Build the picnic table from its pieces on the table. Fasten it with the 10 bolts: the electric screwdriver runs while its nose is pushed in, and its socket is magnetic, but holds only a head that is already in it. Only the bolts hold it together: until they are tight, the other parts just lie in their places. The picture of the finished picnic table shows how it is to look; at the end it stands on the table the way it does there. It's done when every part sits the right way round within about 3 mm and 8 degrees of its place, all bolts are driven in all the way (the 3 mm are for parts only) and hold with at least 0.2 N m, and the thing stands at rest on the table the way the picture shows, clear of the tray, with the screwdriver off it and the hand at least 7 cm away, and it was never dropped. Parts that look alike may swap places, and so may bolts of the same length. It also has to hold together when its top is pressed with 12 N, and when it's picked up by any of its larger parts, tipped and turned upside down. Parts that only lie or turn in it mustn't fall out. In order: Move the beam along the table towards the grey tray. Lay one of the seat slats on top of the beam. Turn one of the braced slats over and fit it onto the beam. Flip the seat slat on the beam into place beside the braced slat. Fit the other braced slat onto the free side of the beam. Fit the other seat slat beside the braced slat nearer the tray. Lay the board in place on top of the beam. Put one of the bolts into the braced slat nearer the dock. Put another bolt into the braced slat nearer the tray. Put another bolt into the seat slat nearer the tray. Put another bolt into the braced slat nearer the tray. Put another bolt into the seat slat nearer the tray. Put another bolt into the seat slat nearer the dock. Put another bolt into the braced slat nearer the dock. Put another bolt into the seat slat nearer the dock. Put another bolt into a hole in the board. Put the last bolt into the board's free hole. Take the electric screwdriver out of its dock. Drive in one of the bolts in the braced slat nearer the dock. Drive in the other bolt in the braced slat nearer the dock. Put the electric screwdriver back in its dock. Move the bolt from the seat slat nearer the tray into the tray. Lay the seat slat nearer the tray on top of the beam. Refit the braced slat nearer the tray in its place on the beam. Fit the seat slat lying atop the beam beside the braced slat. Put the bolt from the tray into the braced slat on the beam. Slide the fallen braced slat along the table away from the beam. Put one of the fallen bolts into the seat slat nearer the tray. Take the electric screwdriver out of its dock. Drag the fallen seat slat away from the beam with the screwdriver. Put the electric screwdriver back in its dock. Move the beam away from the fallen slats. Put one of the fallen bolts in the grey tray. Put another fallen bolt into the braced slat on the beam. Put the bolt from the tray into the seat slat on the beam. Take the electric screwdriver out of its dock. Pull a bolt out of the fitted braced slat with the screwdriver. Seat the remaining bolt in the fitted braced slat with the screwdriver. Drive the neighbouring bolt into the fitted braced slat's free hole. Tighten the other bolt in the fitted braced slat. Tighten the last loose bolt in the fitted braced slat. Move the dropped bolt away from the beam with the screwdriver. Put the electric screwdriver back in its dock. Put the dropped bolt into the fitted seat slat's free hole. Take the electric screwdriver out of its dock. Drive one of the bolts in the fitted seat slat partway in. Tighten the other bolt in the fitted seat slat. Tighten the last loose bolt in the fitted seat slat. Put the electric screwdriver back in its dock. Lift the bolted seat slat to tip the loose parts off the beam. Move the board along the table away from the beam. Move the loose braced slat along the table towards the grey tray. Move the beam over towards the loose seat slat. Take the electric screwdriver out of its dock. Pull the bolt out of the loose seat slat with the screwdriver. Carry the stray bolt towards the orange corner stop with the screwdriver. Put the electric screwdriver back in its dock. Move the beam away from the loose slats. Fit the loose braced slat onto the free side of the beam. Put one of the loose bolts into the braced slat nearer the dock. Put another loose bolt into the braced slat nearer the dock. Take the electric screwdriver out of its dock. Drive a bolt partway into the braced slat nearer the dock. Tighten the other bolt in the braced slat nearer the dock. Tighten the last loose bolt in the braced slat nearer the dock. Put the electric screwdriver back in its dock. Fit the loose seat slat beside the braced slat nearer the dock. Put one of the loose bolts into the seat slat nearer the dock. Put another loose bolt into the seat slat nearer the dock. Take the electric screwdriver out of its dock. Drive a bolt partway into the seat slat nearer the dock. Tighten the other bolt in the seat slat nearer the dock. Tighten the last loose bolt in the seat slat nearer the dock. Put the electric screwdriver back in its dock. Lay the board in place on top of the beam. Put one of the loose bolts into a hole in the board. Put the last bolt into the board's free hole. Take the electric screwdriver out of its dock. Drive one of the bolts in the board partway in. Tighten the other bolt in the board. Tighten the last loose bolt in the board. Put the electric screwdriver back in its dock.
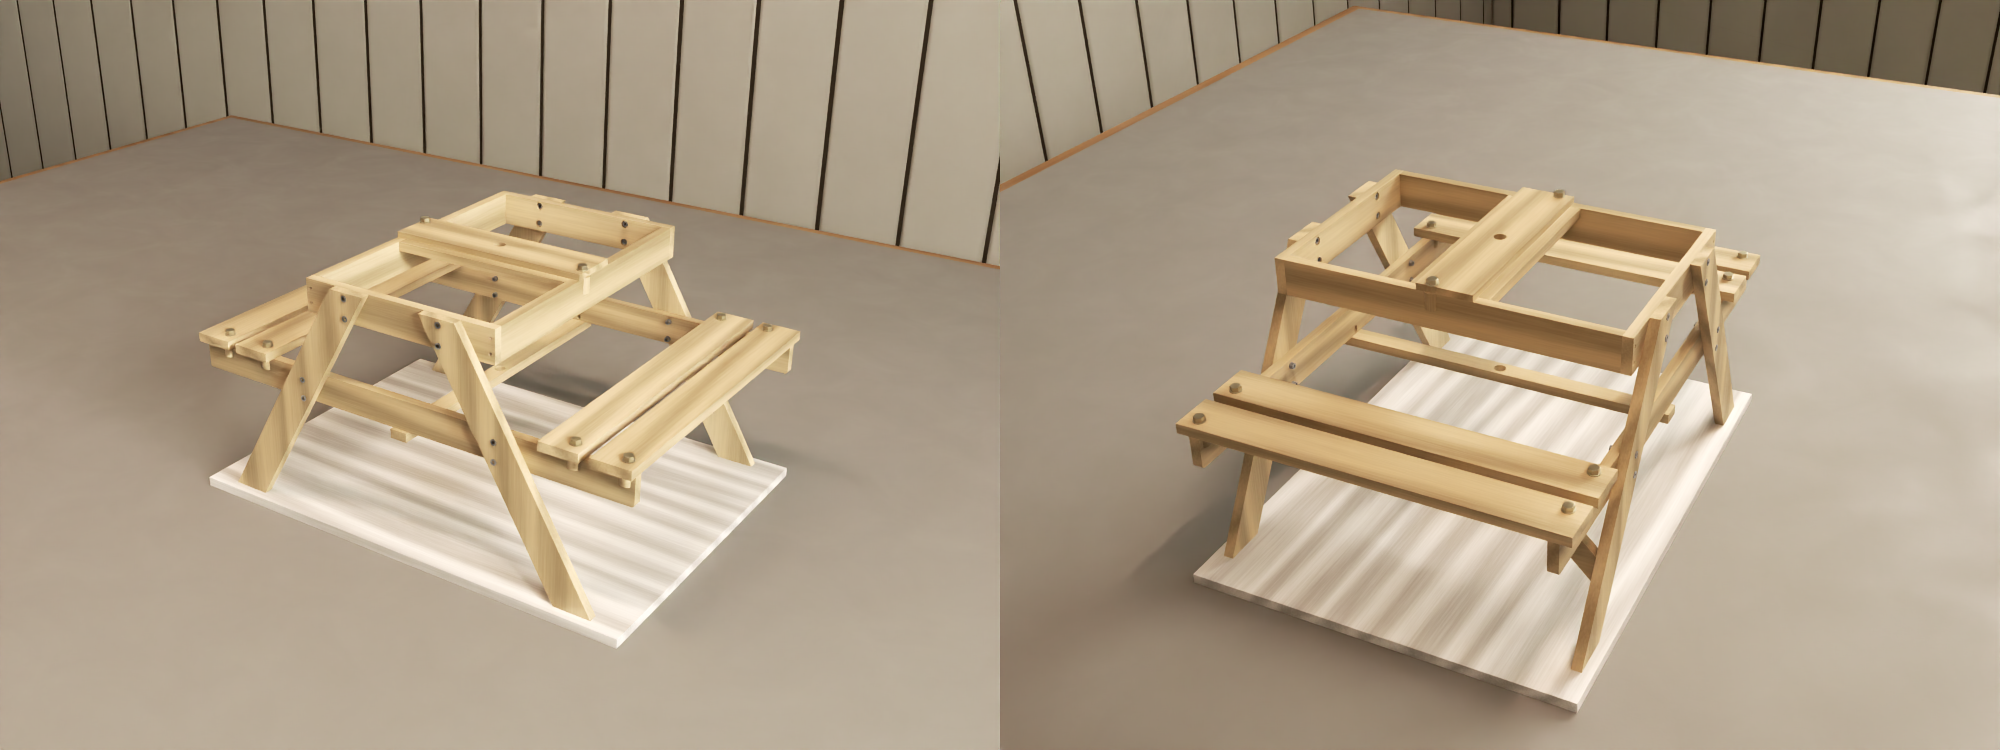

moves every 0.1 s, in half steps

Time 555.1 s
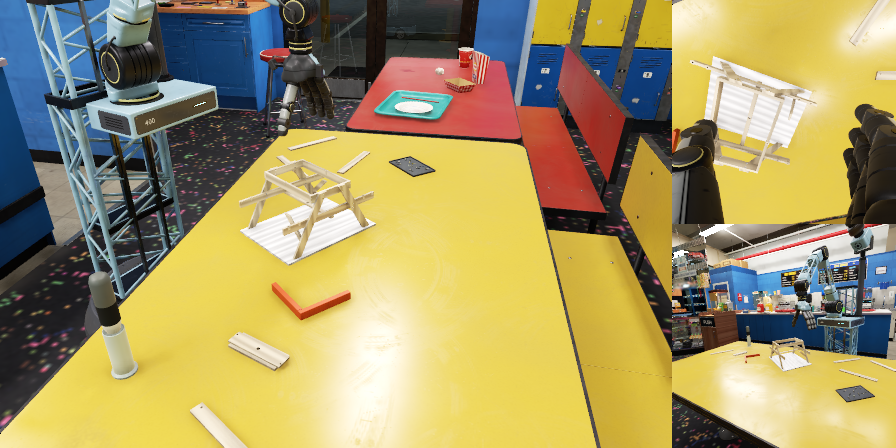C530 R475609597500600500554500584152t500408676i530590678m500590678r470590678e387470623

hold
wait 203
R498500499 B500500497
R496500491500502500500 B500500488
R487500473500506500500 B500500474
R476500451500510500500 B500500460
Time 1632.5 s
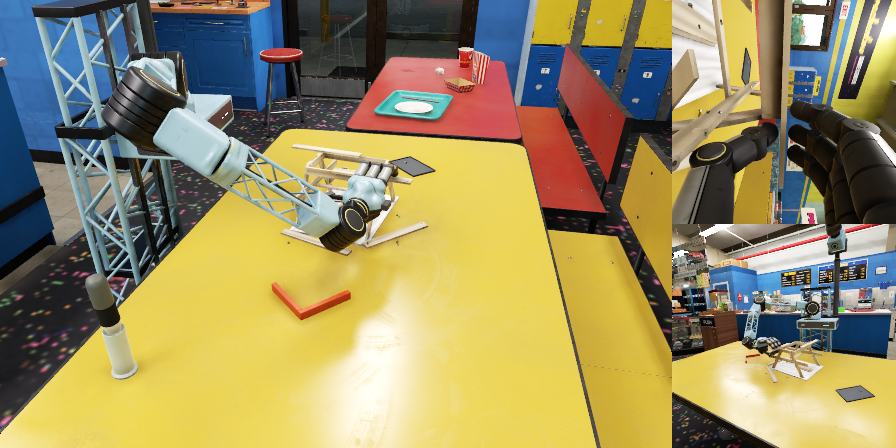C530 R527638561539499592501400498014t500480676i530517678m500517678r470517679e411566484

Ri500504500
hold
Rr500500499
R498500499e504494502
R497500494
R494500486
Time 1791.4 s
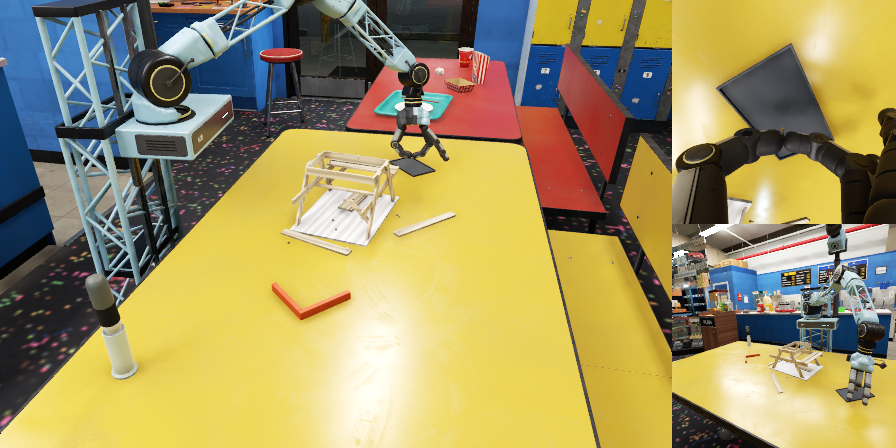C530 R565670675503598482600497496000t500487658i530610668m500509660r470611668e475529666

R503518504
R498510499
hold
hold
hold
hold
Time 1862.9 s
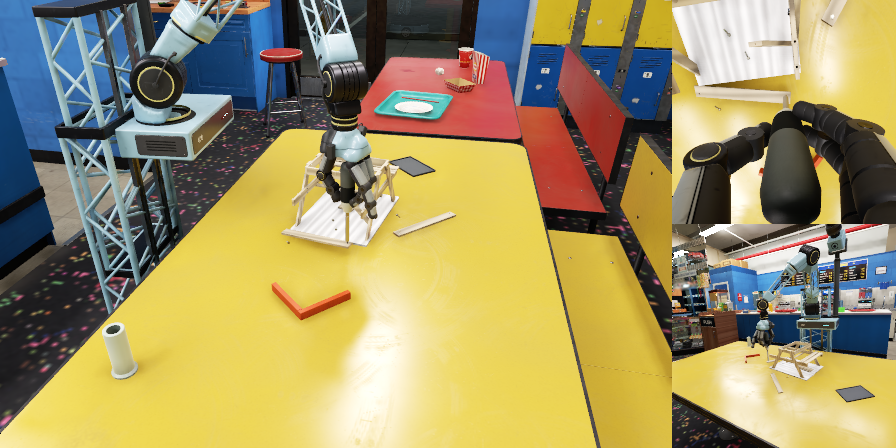C530 R503637535500600501584501446025t500478675i530518677m500526678r470595676e463489609

hold
hold
hold
hold
hold
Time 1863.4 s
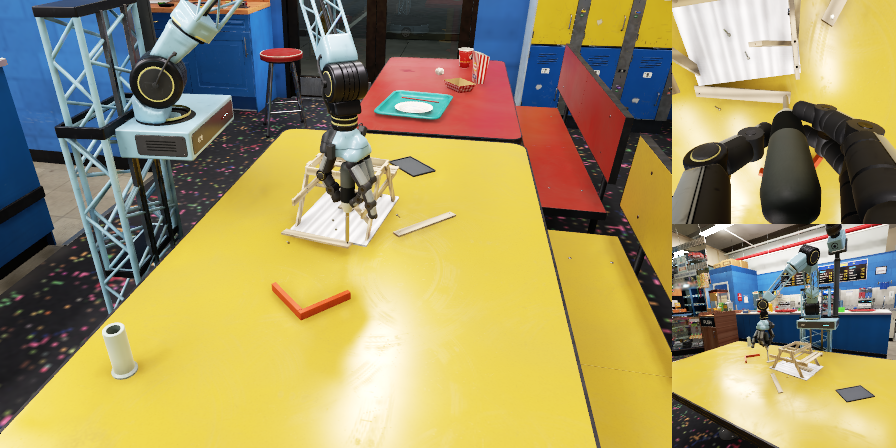C530 R503637535500600501584501446025t500478675i530518677m500526678r470595676e463489609

hold
hold
hold
hold
hold
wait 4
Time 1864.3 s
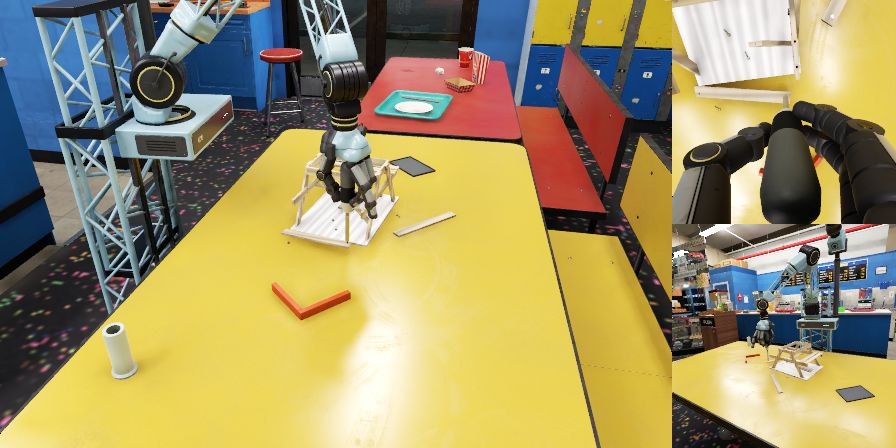C530 R503637535500600501584501446025t500478675i530518677m500526678r470595676e463489609

hold
hold
hold
hold
hold
hold
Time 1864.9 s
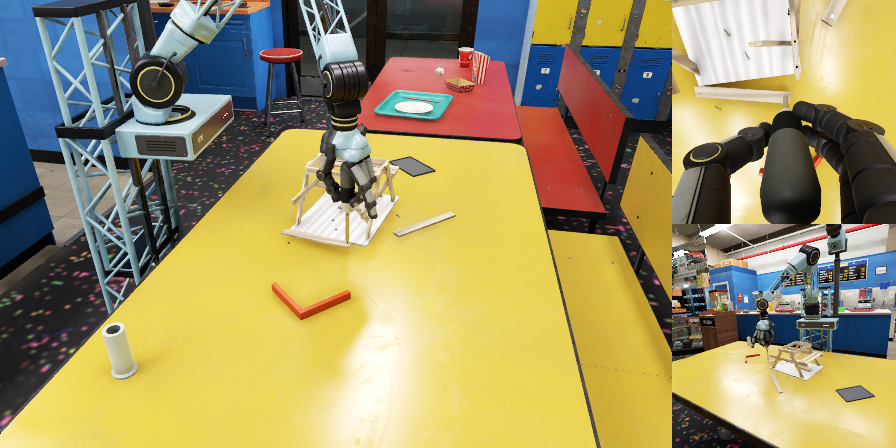C530 R503637535500600501584501446025t500478675i530518677m500526678r470595676e463489609

hold
hold
hold
hold
hold
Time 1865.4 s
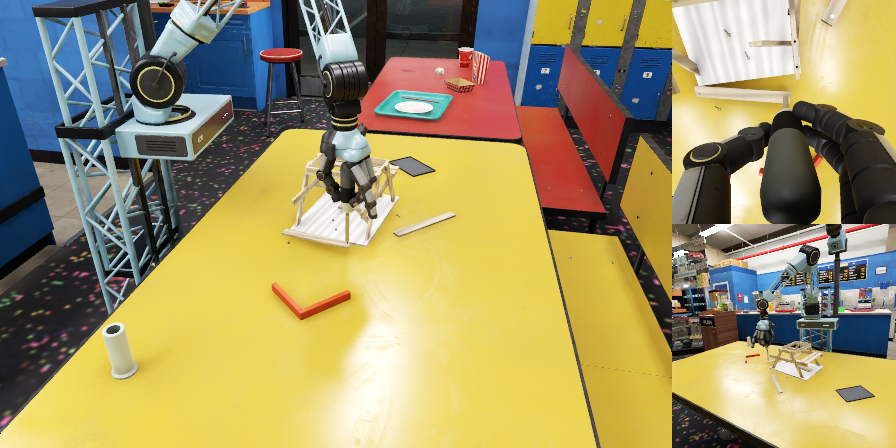C530 R503637535500600501584501446025t500478675i530518677m500526678r470595676e463489609

hold
hold
hold
hold
hold
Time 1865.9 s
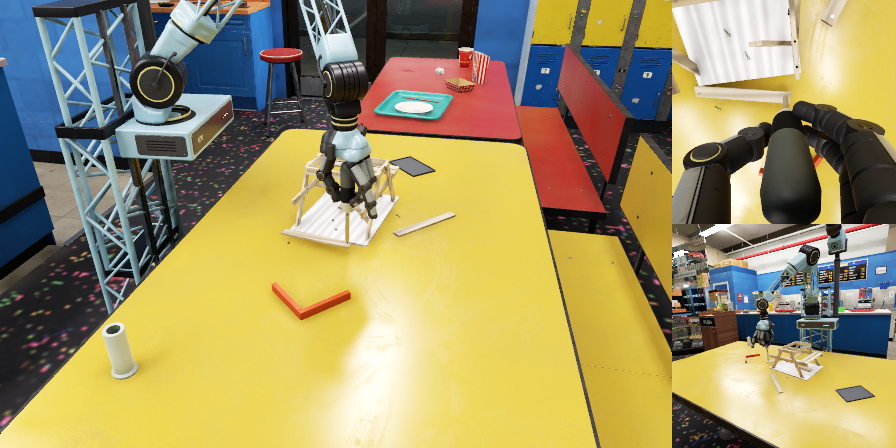C530 R503637535500600501584501446025t500478675i530518677m500526678r470595676e463489609

hold
hold
hold
hold
hold
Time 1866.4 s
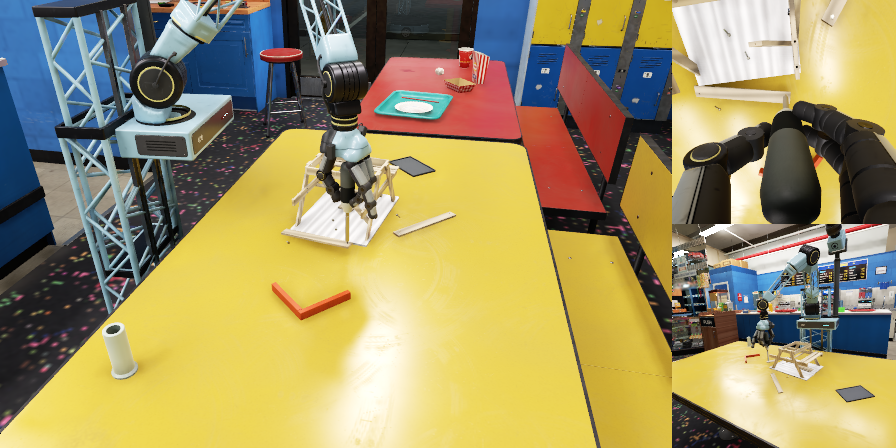C530 R503637535500600501584501446025t500478675i530518677m500526678r470595676e463489609

hold
hold
hold
hold
hold
hold
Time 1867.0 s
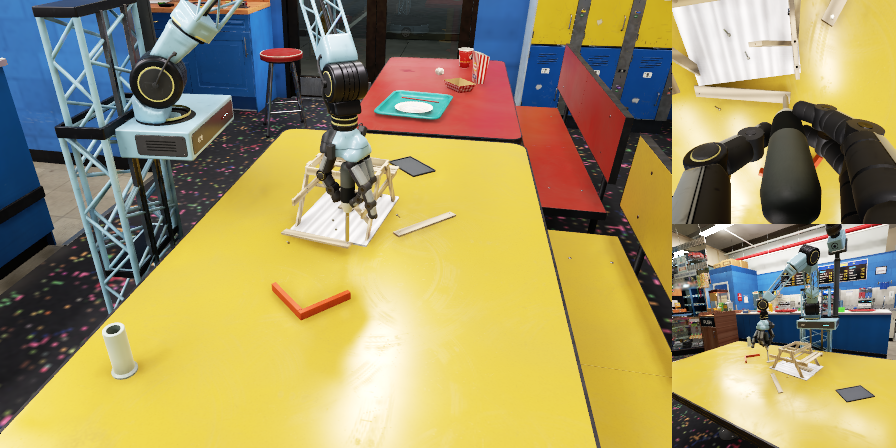C530 R503637535500600501584501446025t500478675i530518677m500526678r470595676e463489609

hold
hold
hold
hold
hold
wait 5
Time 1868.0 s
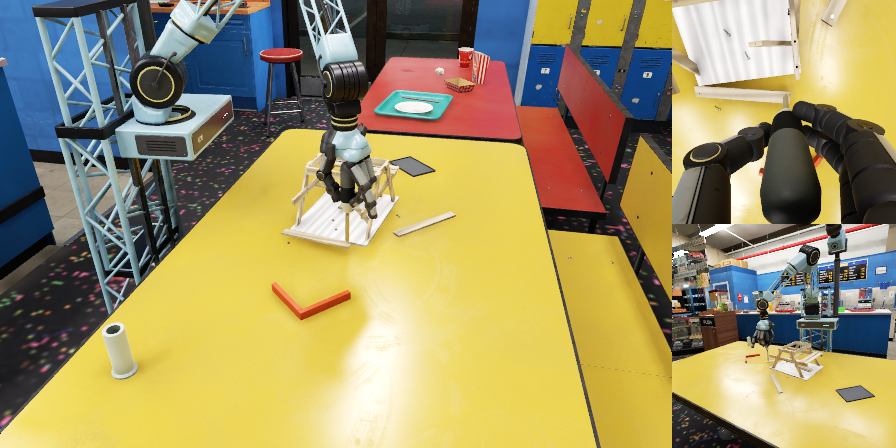C530 R503637535500600501584501446025t500478675i530518677m500526678r470595676e463489609

R498502499
R498506499
R499506502
R501506503
R499506502
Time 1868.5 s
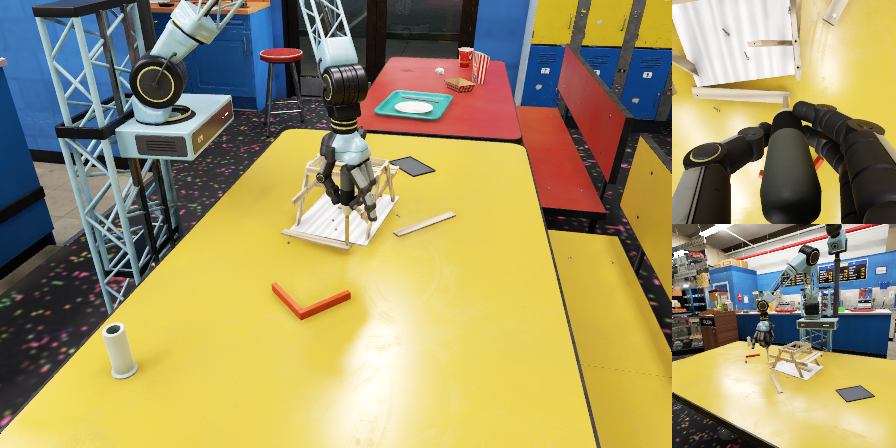C530 R503639535500600501584501446025t500478675i530518677m500526678r470595676e464490608

R498506499
R500504500
R499504502
R502502501
hold
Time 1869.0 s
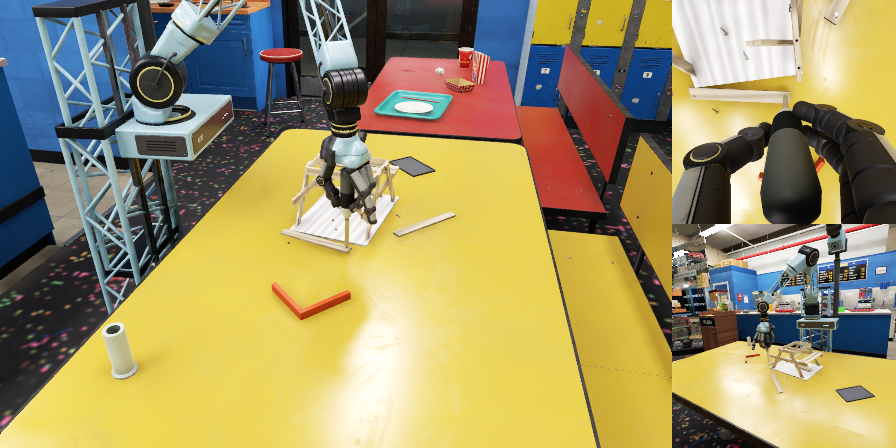C530 R503641535500600501584501446025t500478675i530518677m500526678r470595676e465490607

R497496501
hold
R500496500
hold
R500498500
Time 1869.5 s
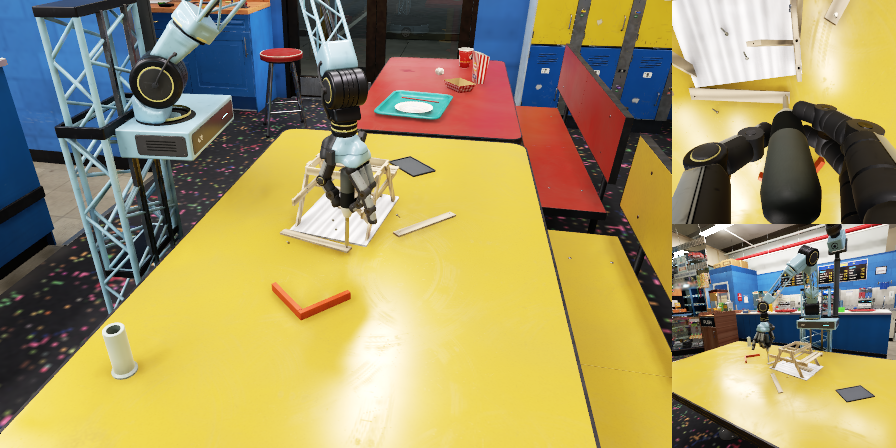C530 R502641535500600501584501446025t500478675i530518677m500526678r470595676e465490607

R497496501
R498496499
R501498498
R502498501
hold
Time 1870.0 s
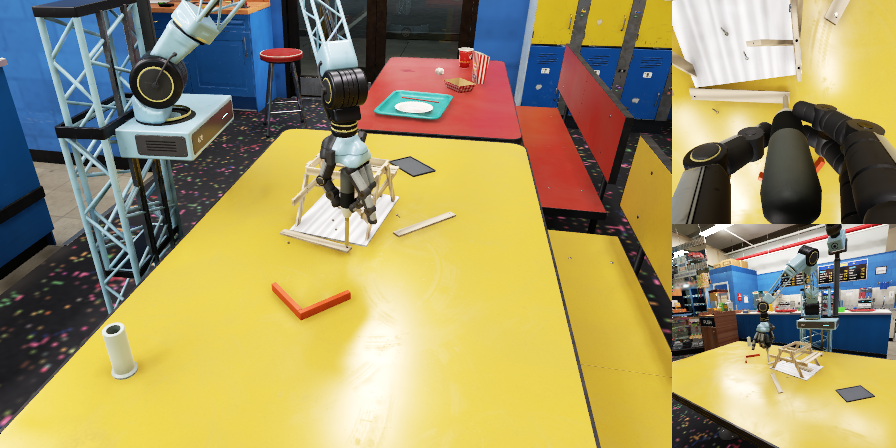C530 R502641535500600501584501446025t500478675i530518677m500526678r470595676e465490607

R498498499
hold
R500498500
R501498503
hold
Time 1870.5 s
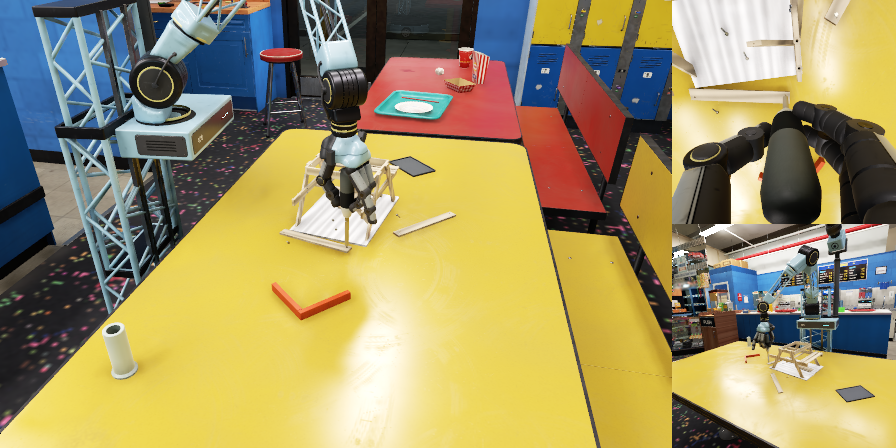C530 R502641535500600501584501446025t500478675i530518677m500526678r470595676e465490607

hold
R499496497
hold
hold
hold
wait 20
